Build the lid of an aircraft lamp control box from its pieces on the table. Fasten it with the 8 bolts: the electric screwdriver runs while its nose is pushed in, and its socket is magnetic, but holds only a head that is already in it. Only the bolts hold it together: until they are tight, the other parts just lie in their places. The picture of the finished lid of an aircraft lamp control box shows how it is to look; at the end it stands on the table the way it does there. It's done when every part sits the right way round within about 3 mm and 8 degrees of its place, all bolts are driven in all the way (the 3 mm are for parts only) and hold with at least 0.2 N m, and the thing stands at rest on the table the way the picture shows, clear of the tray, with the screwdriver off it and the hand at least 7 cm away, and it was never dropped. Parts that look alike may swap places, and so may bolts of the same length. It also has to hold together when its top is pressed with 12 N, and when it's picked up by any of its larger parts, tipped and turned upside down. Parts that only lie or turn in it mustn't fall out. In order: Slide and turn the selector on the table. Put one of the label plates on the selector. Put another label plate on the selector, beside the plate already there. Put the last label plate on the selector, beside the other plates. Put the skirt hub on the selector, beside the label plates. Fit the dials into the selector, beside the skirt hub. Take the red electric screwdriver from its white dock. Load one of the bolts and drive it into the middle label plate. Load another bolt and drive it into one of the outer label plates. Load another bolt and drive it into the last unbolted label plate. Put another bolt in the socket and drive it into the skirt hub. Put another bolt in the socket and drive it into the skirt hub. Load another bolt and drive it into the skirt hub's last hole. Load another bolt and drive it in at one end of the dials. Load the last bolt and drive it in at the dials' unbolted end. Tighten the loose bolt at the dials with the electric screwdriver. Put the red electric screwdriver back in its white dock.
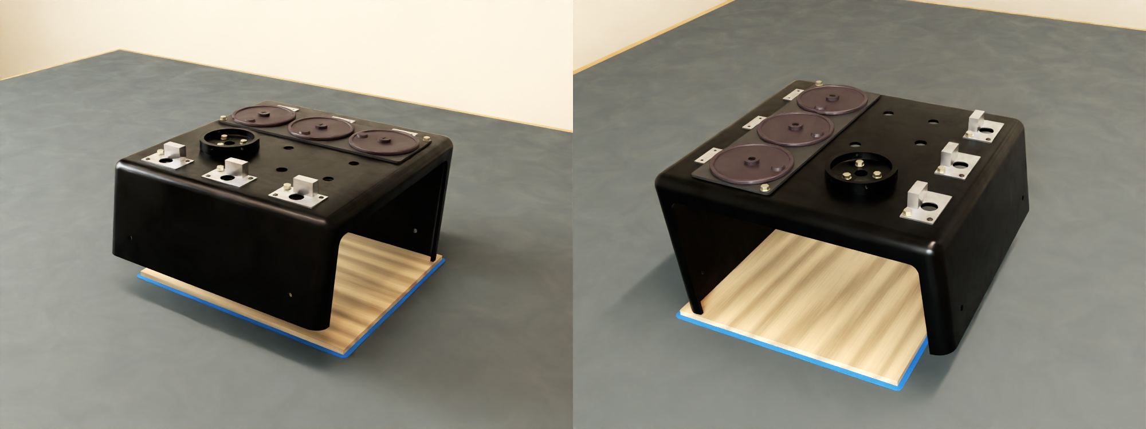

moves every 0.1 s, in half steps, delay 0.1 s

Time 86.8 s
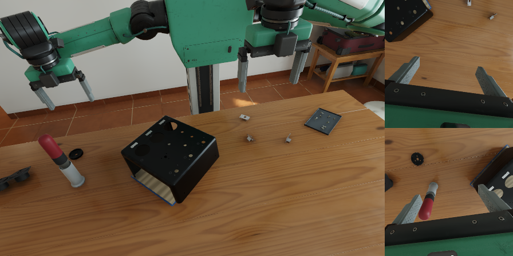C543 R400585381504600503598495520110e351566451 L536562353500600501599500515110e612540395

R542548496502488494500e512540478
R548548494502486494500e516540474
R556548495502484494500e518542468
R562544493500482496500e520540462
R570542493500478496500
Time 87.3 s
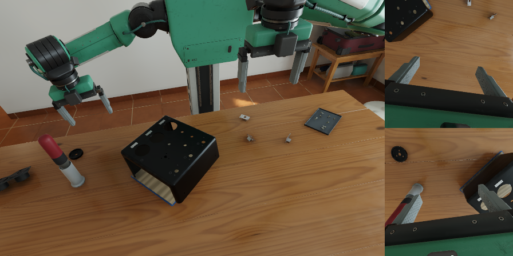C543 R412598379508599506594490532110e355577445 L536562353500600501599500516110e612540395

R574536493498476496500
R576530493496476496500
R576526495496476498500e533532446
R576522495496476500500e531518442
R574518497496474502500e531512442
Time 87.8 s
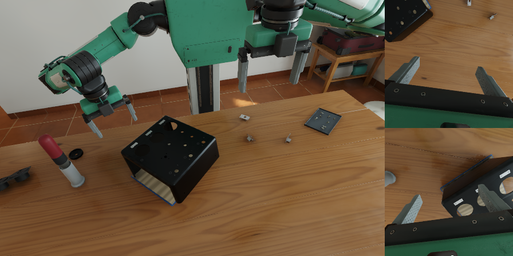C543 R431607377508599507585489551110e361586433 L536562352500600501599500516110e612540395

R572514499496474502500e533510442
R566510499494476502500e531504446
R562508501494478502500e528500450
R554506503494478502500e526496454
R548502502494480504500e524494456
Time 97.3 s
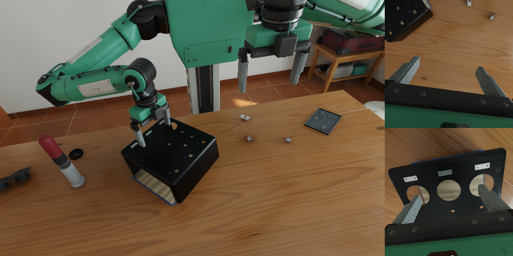C543 R459616375500600500560500580110e375583408 L536562353500600501599500516110e612540395

R502528500
R502524502
R500516504
R502510504
R502504502
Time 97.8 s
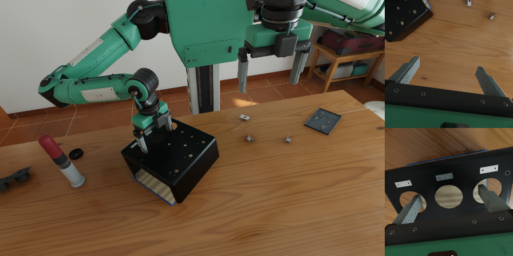C543 R459623375500600500560500580110e374586409 L536562352500600501599500516110e612540395

hold
hold
R502498502498500500460
R502498504498500500460
R500498504500500500460
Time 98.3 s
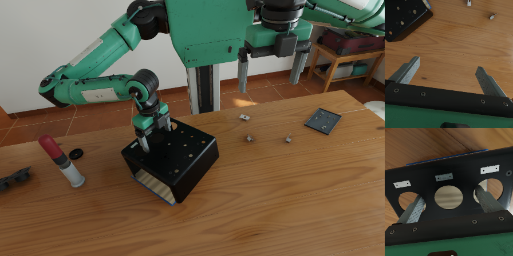C543 R459623375500600499560500580093e374586410 L536562352500600501599500516110e612540395

R500498504500502500490
R500498502500502500490
R502498502500502500490
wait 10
R500498504500512500500
R500496504502524500500
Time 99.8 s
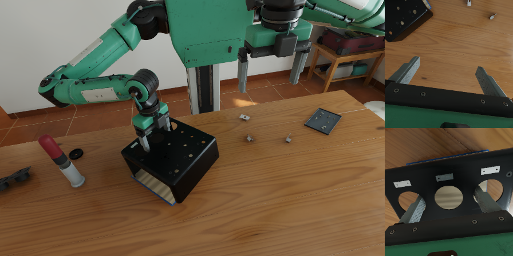C543 R459623375500600499559500581092e374586410 L536562353500600501599500516110e612540395

R508496504502538500500
R522496502502548500500
R532496498500548498500e526508474
R542496494498548498500e526498466
R548498492498546498500
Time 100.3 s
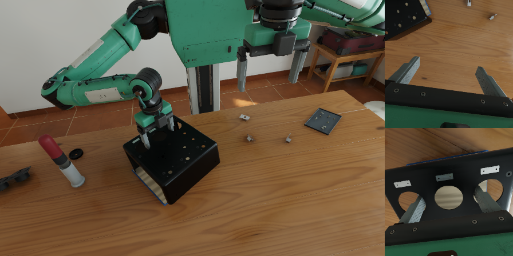C543 R461623377499600501574500567093e377587408 L535562353500600501599499515110e611540395

R552498492498548496490e528504470
R546500496500546496490e522494474
R534494500498542498490
R528496504498538498500
R526496504498534498500e522500480
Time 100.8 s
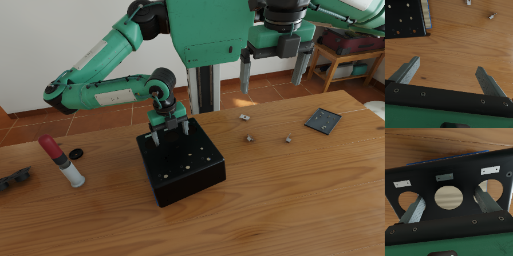C543 R472624375499600500593500538092e384587400 L537562352500600501599500516110e612540395

R528496502500532498500e516484476
R528494502500532498500
R526494504500532498500
R522494506500532498500
R520494506500532498500e514496488
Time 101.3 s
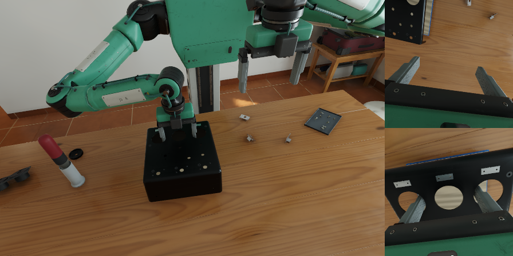C543 R478624376500600500600500509092e389587395 L536562352500600501599500516110e612540395

R520494504500532498500e510480484
R518494502500534498500
R518496502498534498500
R518496500498532498500e514504490
R518496500498532498500
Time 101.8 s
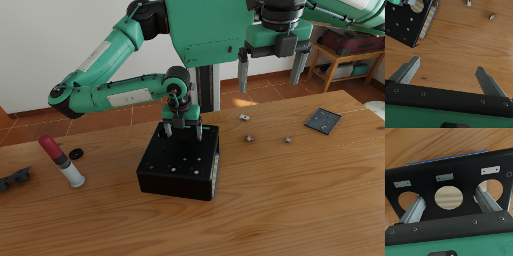C543 R482624376500600500598500479092e393586392 L536562352500600501599500516110e612540395

R514496500500526498500
hold
R502496502500496498500
R502496502498482498500
R502496502498478498500
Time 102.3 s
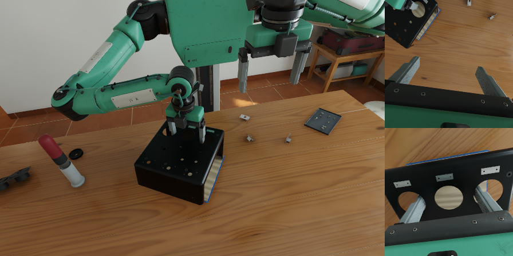C543 R485624376500600500593500464092e395586390 L536562352500600501599500516110e612540395

R502496500498486498514
hold
hold
hold
R500500504500500500500
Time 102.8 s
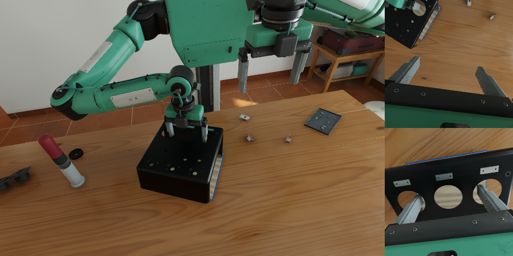C543 R485623375500600500596499473106e395586390 L536562353500600501599500516110e612540395

hold
hold
R502498502
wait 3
R502494502
R502488500
R502478500e502482490
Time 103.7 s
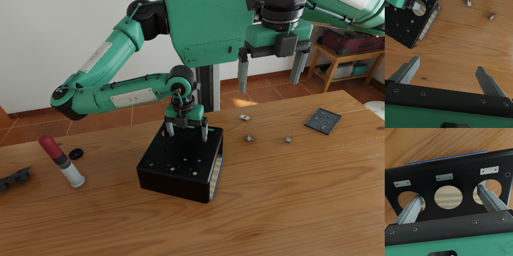C543 R485623376500600500596499473106e395586390 L536562353500600501599500516110e612540395

R500466502e498462486
R500458502
R500454502e500458486
R500460502e498458486
R500470502e498462490
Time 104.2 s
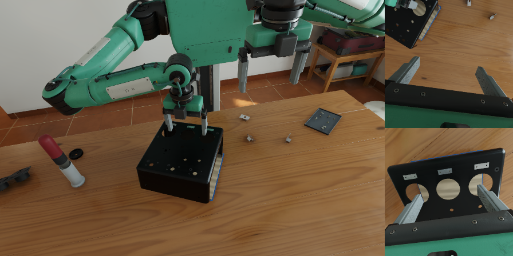C543 R485614375501600500596499473106e394578387 L536562353500600501599500516110e612540395

R502484504
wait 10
R500498502
hold
hold
hold
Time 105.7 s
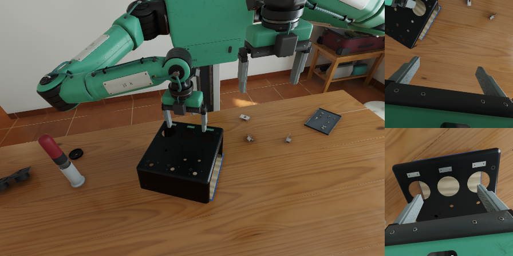C543 R485611376501600500596499473106e394573386 L536562353500600501599500516110e612540395

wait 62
L502504506500496500460
L502512512500490500460e508500504
L504528522500480500460e522494510
L508548534498466500478e536486518
L512568548498454500500e546478526
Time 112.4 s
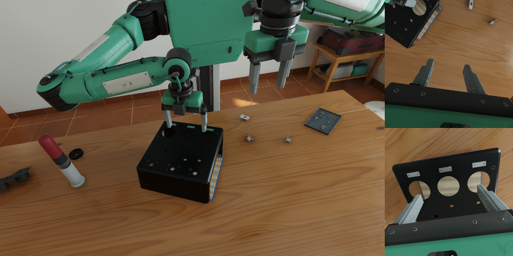C543 R485611375501600500596499473106e394573386 L536566355500600501597499526054e614539396

L517582556500444500500e548484528
L517584558500440502500
L513586560500440502500
L511588560502440500500
L509588560502438500500
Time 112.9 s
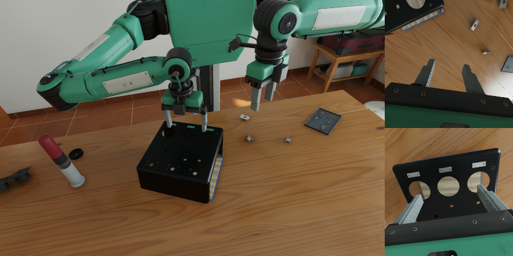C543 R485611376501600500596499473106e394573386 L540588369500600500572500569054e625539403

L509590558500438500500e524538512
L507588558498438500500e522552512
L509588556500438500500
L511590556500440500500
L513586554500440500500
